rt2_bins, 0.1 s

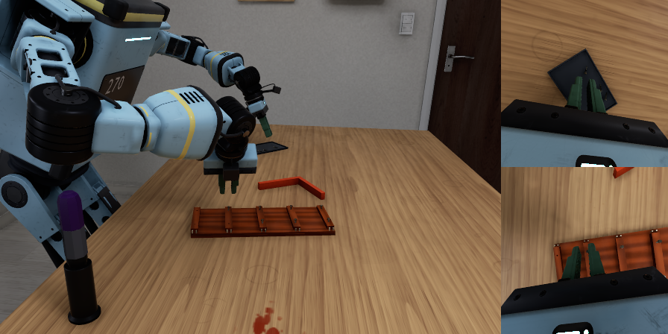R 423 -193 75, -13 48 -87, 97 25 0, 15. L 467 397 58, 39 -3 -92, -3 -100 2, 11. Base. Camera 581 -1079 431, -11 94 -32, 99 12 1

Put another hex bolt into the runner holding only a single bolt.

0 128 128 128 128 128 128 220 127 128 125 130 123 124 230 128 128 128
